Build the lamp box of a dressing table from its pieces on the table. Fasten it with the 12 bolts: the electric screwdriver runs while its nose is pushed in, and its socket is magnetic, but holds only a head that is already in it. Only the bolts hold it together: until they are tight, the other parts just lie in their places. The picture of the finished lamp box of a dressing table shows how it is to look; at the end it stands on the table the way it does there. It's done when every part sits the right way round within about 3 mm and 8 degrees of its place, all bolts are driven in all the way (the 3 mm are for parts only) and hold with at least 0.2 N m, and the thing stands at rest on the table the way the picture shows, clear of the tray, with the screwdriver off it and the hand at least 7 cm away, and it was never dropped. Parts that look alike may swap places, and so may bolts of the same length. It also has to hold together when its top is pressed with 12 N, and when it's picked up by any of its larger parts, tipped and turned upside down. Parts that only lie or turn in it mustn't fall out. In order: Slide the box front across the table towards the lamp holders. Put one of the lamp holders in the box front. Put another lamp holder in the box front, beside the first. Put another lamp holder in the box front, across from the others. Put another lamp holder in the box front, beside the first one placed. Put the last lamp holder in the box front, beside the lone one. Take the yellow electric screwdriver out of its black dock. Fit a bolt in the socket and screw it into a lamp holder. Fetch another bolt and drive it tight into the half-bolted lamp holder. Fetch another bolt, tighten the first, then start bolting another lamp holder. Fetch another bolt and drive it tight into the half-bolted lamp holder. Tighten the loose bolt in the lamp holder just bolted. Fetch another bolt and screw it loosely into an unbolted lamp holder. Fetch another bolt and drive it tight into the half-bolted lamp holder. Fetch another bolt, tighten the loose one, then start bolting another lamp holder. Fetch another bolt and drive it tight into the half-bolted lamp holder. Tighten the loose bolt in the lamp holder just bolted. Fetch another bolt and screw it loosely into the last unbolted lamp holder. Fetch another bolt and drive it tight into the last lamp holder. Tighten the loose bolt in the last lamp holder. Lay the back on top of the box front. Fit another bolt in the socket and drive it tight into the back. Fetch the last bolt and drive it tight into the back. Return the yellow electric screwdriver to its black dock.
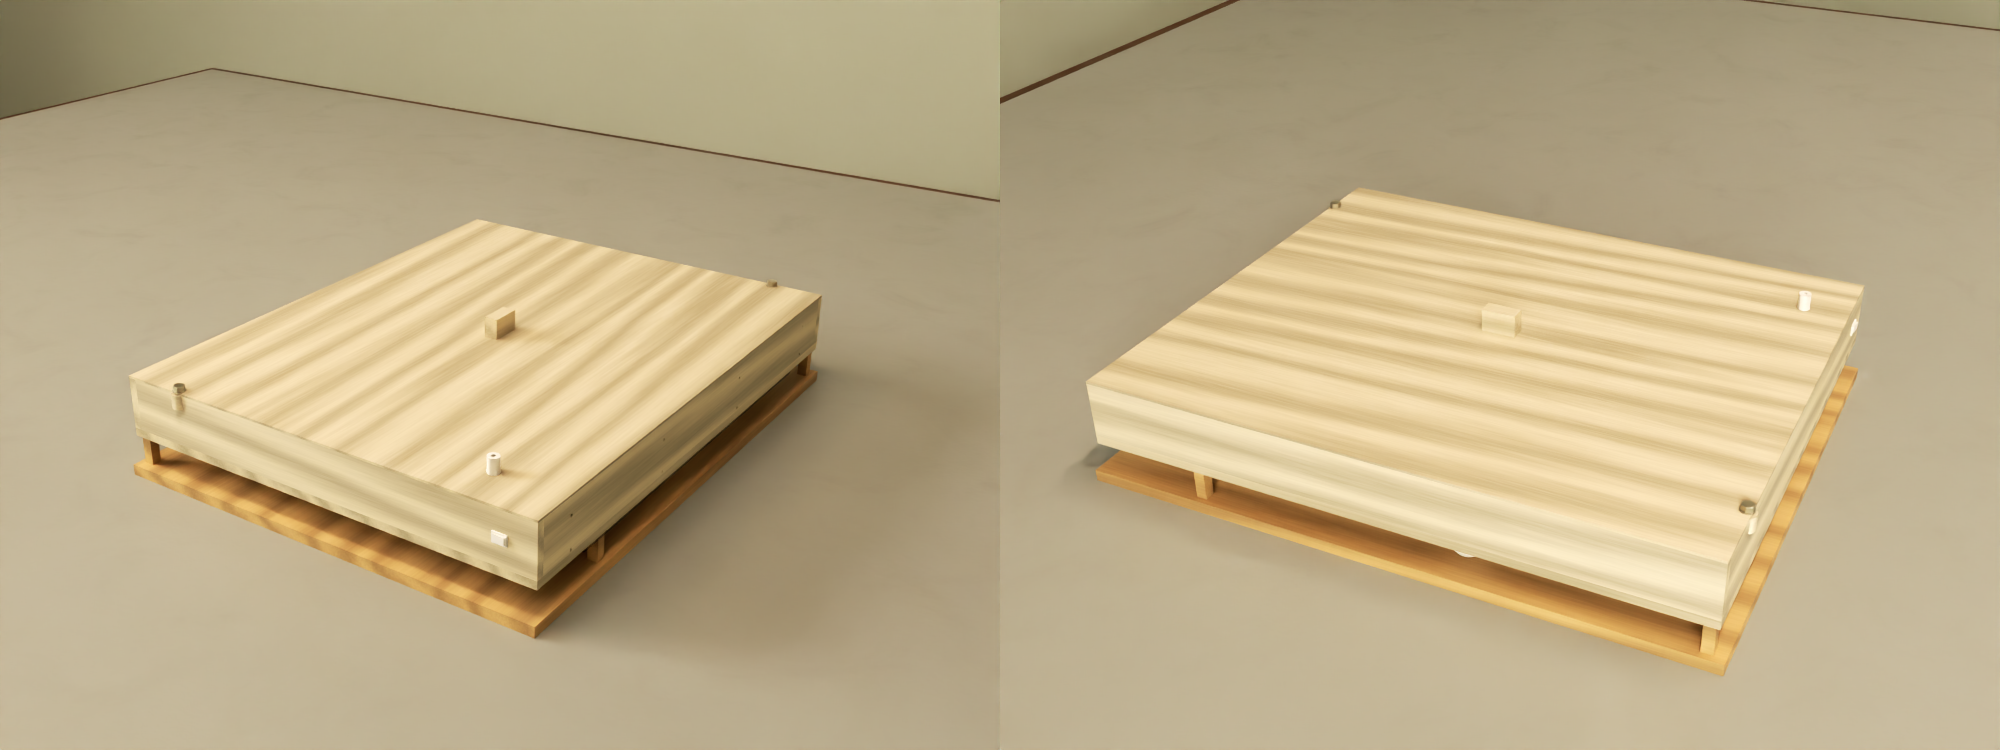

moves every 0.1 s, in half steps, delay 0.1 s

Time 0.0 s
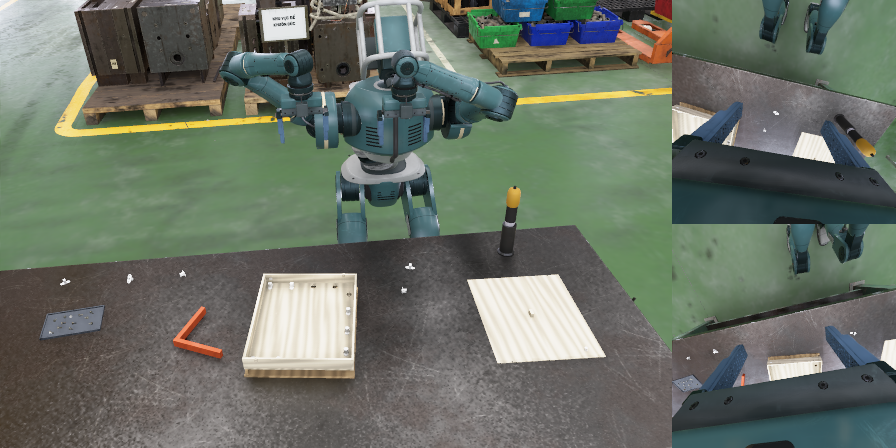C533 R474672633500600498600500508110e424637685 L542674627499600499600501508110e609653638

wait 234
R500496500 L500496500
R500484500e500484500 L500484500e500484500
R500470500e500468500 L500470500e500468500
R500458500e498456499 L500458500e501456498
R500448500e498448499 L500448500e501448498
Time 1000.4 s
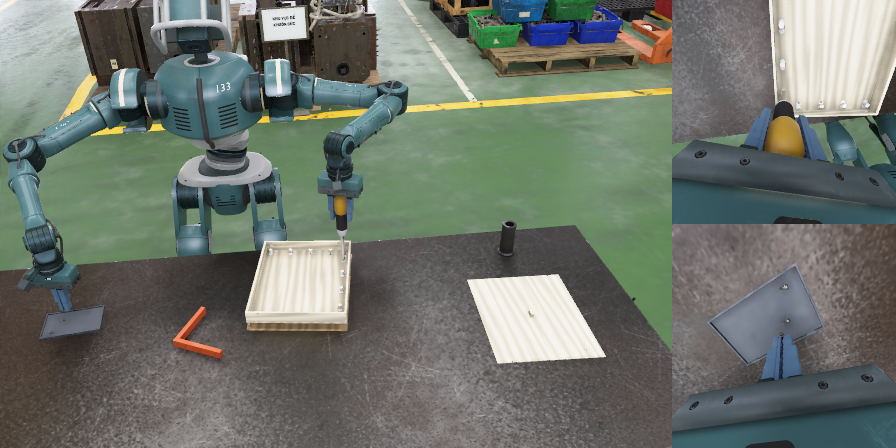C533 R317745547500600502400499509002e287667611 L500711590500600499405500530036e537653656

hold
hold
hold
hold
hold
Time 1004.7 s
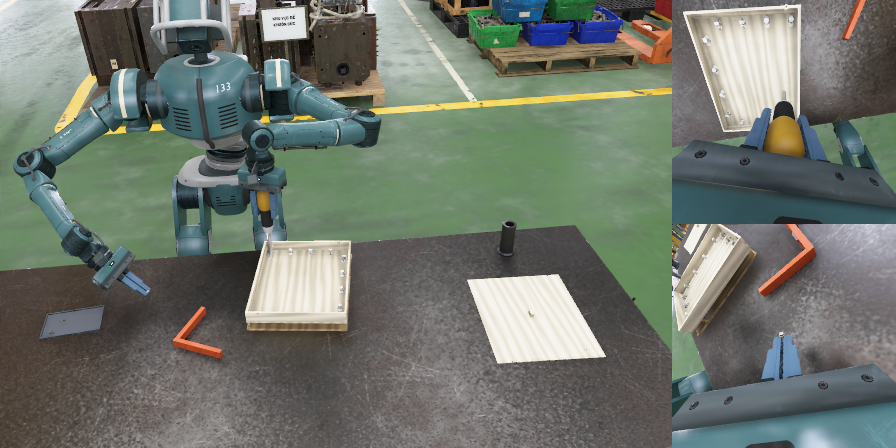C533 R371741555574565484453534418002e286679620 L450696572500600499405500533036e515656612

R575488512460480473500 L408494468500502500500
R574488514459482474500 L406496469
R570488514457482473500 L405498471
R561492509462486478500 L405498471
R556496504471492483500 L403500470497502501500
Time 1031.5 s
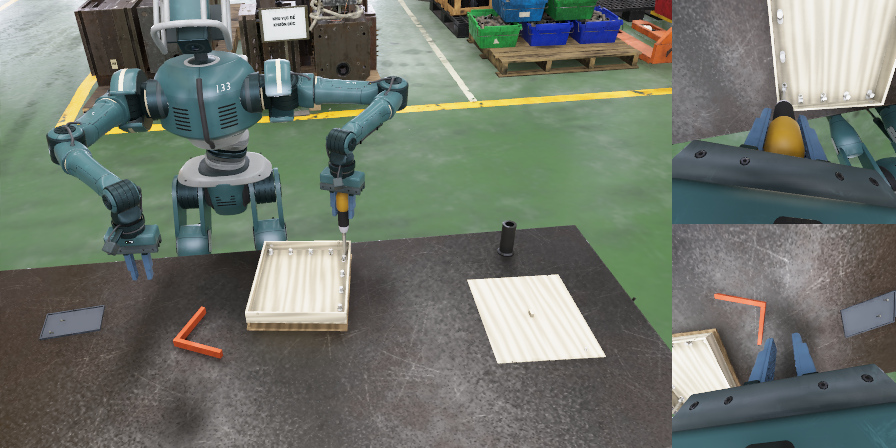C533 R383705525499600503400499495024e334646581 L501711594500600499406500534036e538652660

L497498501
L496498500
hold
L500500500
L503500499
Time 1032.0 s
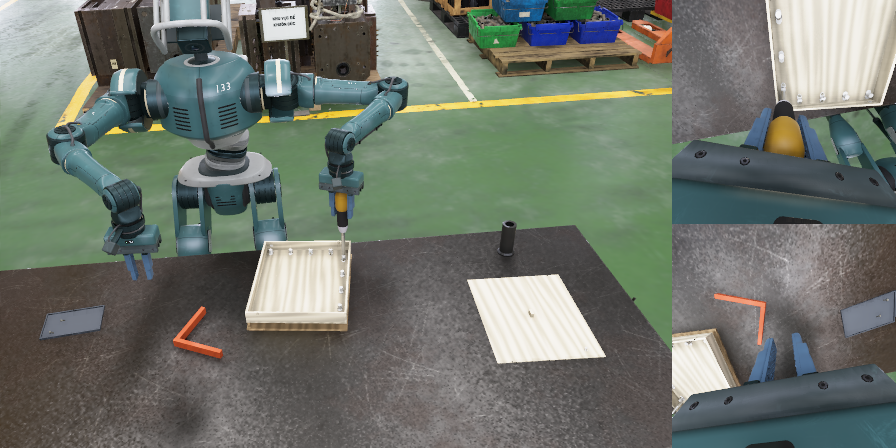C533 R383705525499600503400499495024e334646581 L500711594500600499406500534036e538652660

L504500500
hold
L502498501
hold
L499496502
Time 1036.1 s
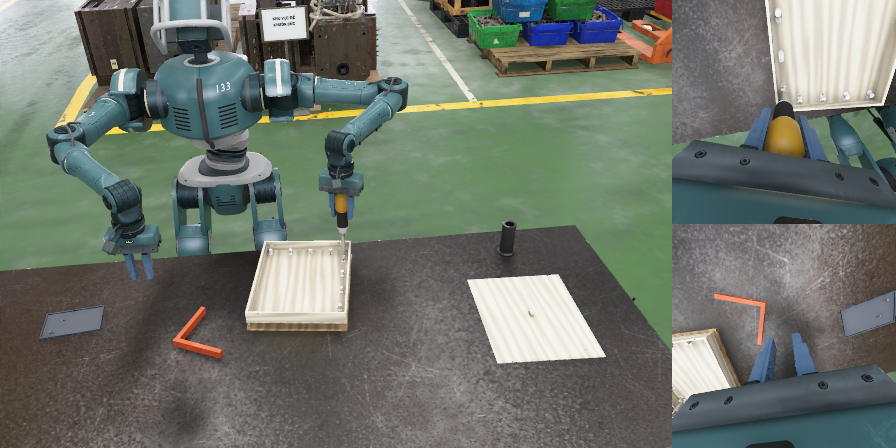C533 R383705525499600503400499495024e334646581 L500712594500600499406500534036e538652659

L501502503
L500500504
L498500504
L497500501
hold
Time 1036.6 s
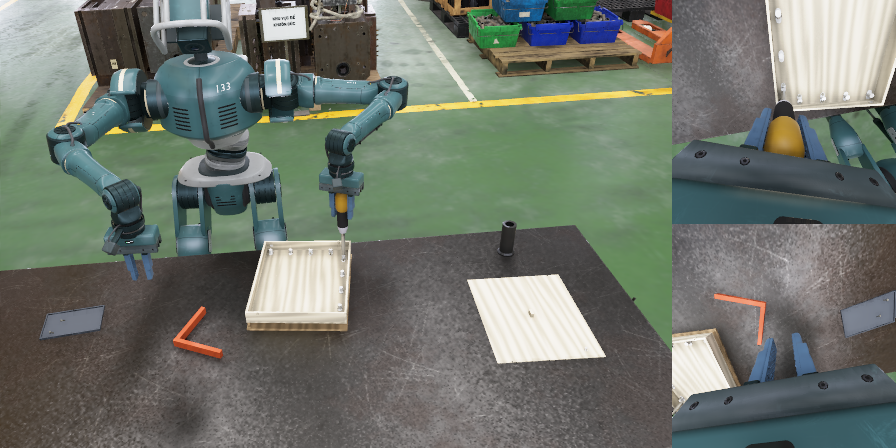C533 R383705525499600503400499495024e334646581 L500712594500600498406500534036e538652661

hold
L501500498
L501500498502502501500
L503500499
hold
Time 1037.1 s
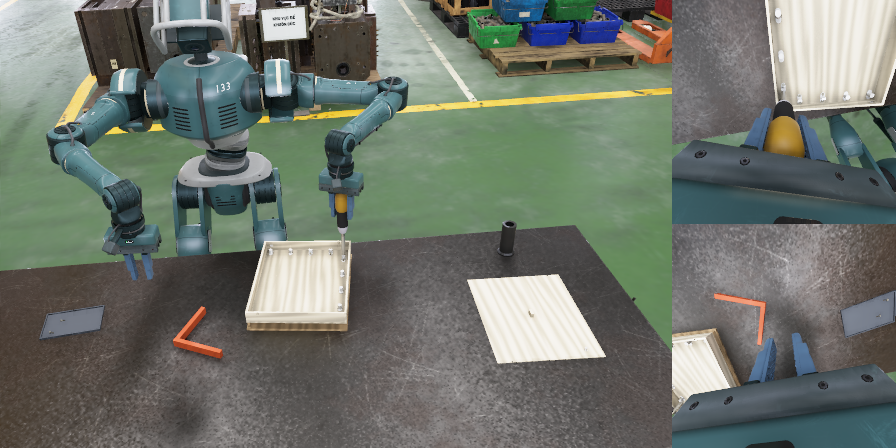C533 R383705525499600503400499495024e334646581 L500712594500600499406500535036e538652660

L502502501
L499502502
hold
hold
hold
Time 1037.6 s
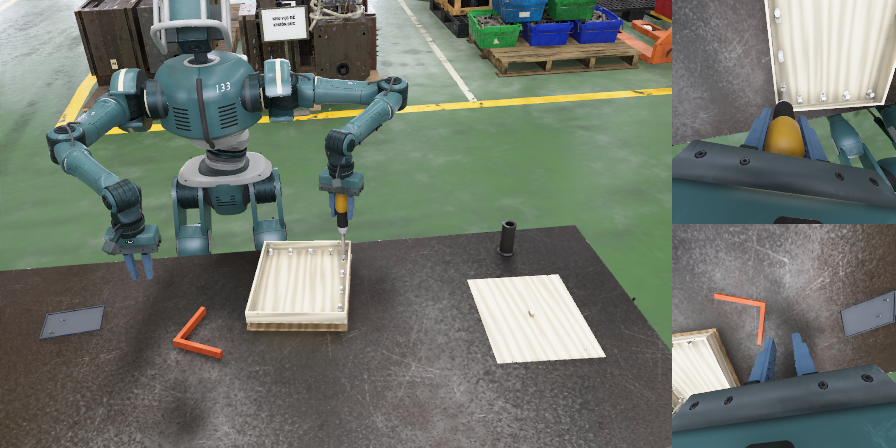C533 R383705525499600503400499495024e334646581 L500712594500600499406500535036e538652660

hold
hold
hold
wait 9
L502504501
L502508501
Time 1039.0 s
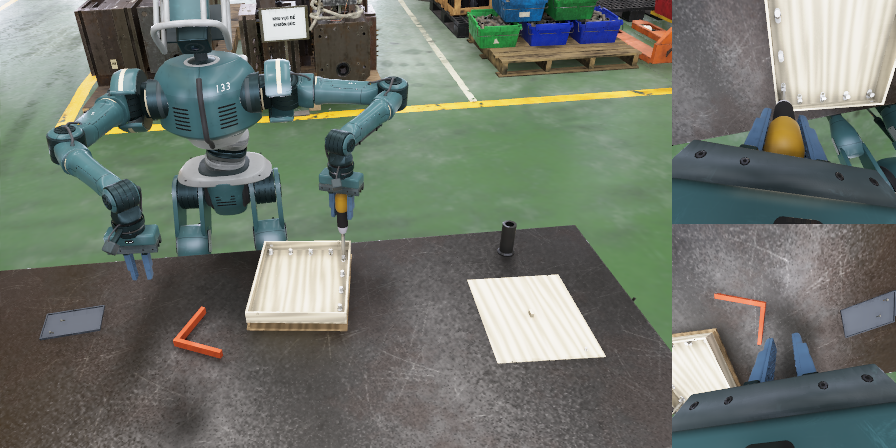C533 R383705525499600503400499495024e334646581 L500712594500600499406500535036e538652660

L499510502
L499512502
L500512500
L500512500
hold
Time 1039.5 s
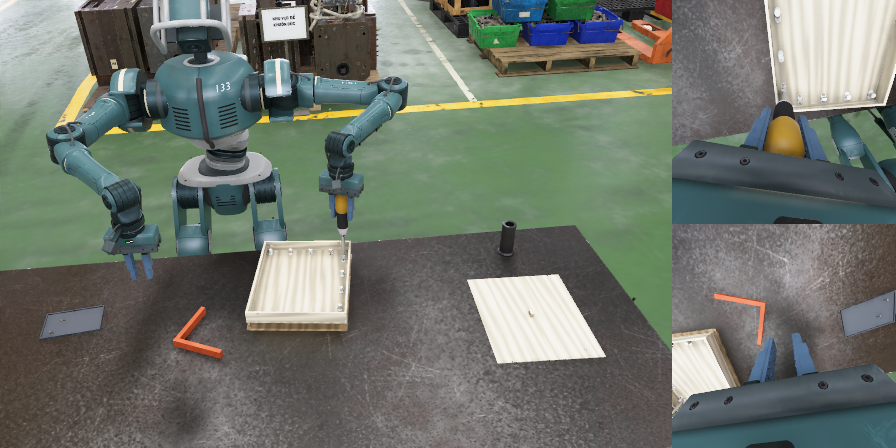C533 R383705525499600502400499495024e334646581 L500713594500600498406500535036e538652660

L502512501
hold
hold
hold
hold
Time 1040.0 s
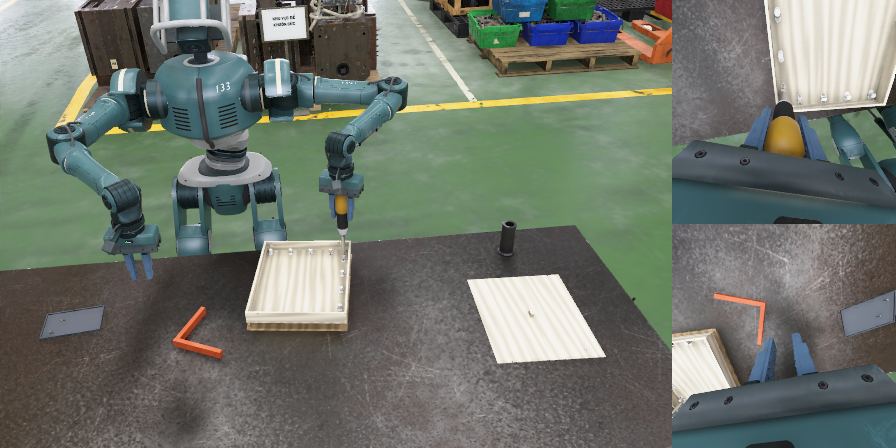C533 R383705525499600502400499495024e334646581 L500713594500600499406500535036e538652660

hold
hold
hold
hold
hold
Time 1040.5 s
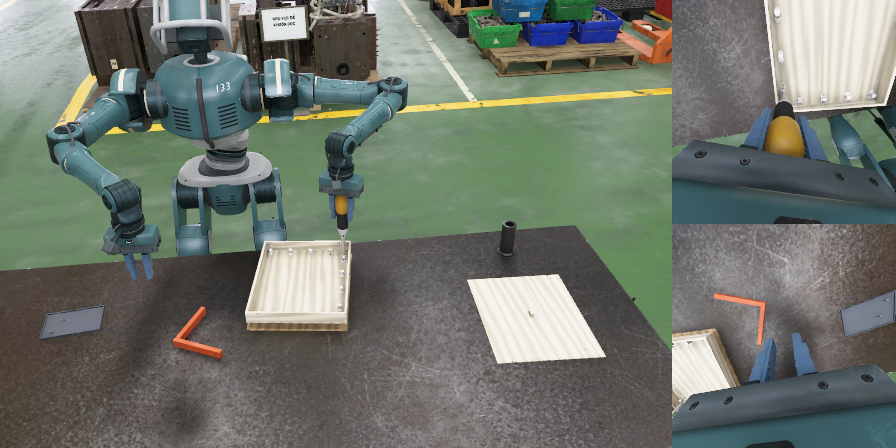C533 R383705525499600502400499495024e334646581 L500713594500600499406500535036e538652660

hold
hold
hold
hold
hold
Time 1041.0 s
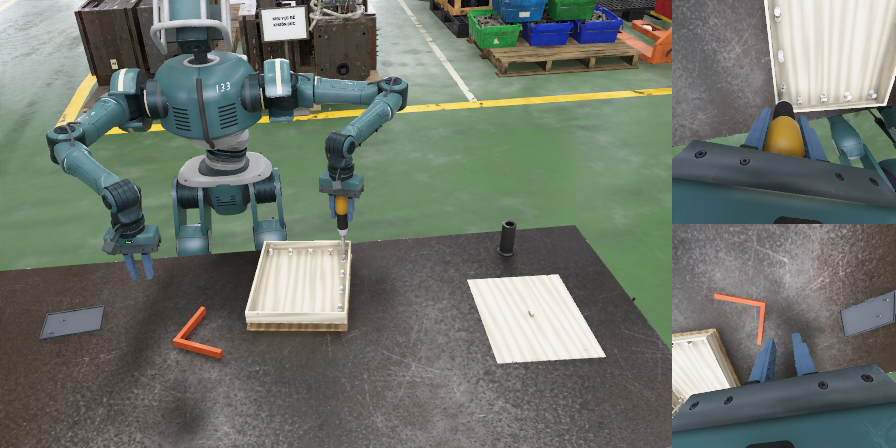C533 R383705525499600502400499495024e334646581 L500714594500600499406500535036e538652660

hold
hold
hold
hold
hold
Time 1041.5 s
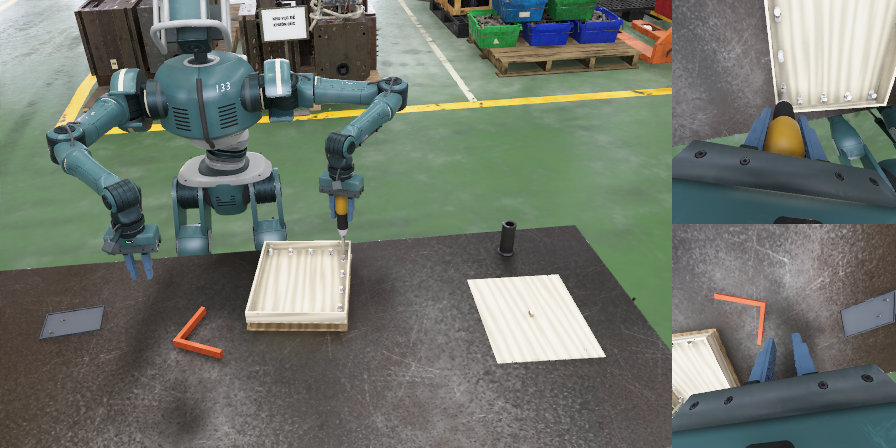C533 R383705525499600502400499495024e334646581 L500714594500600499406500535036e538652660

hold
hold
hold
hold
hold
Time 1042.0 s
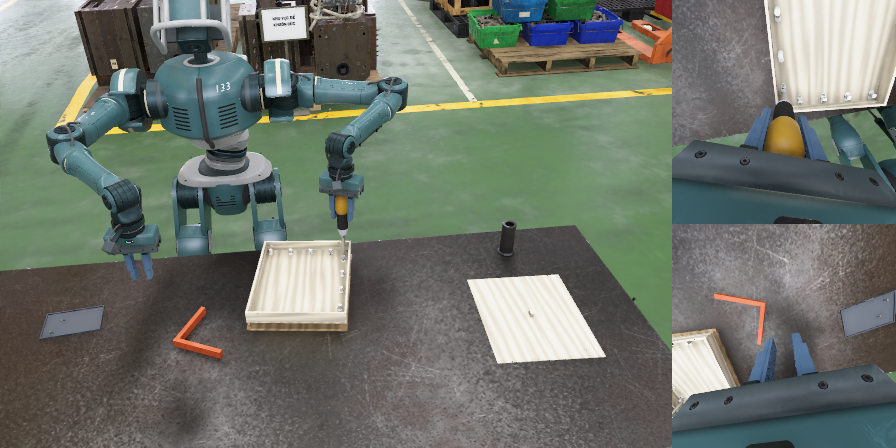C533 R383705525499600502400499495024e334646581 L500714594500600499406500535036e538652660

hold
hold
hold
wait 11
L502504501500498500500
L502500501500496500500
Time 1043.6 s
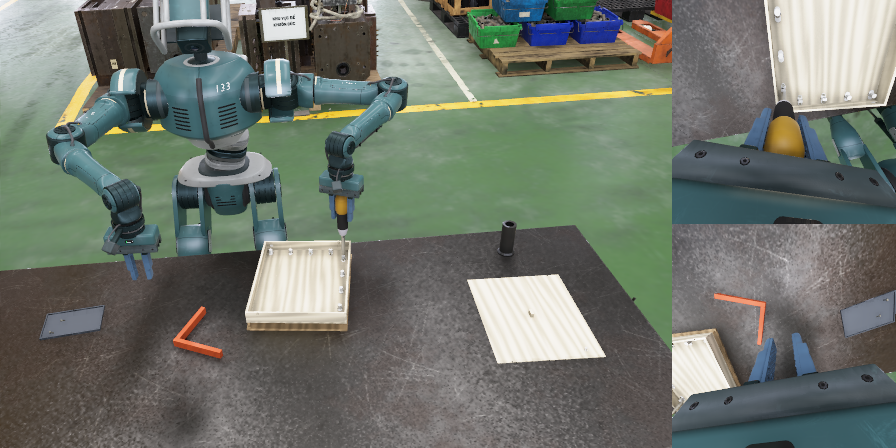C533 R383705525499600502400499495024e334646581 L500714594500600499406500535036e538652660

L502498501503496499500
L502496501503494499500
L502494501
L502488501
L502486501501498498500
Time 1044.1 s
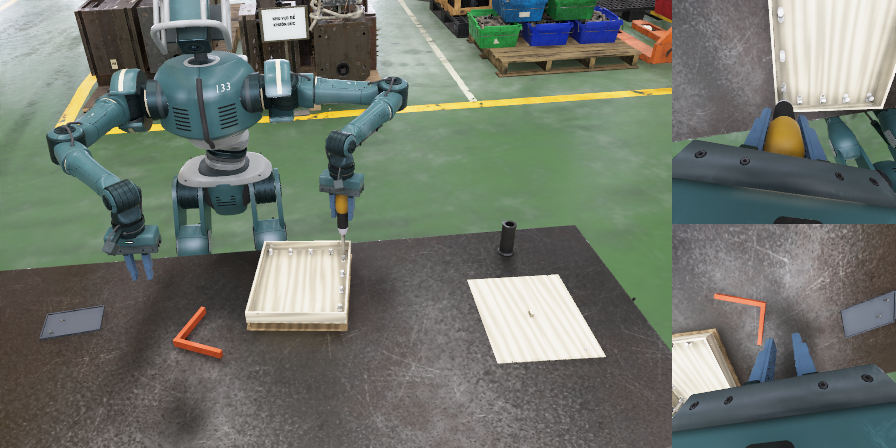C533 R383705525499600503400499495024e334646581 L500713594499600499405500531036e538652660

hold
L499498497
hold
hold
hold
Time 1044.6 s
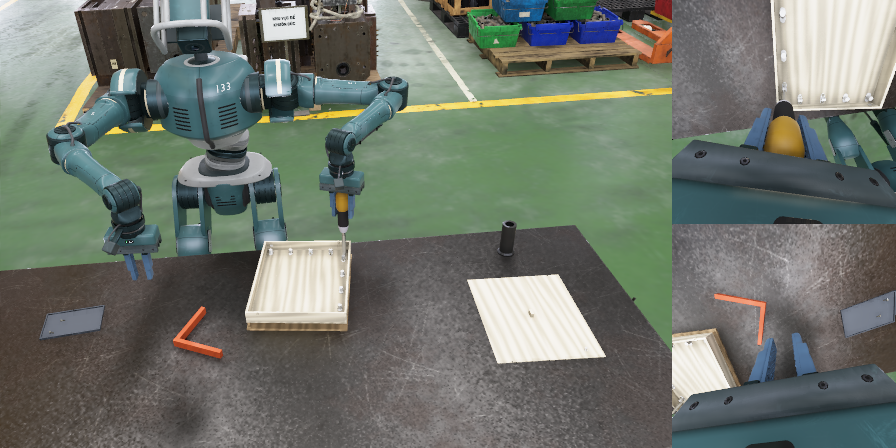C533 R383705525499600503400499495024e334646581 L501711594500600499405500530036e538652660

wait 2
L500496500
L500490500
L498484499
L498486499
L500490500
L499494493500502500500
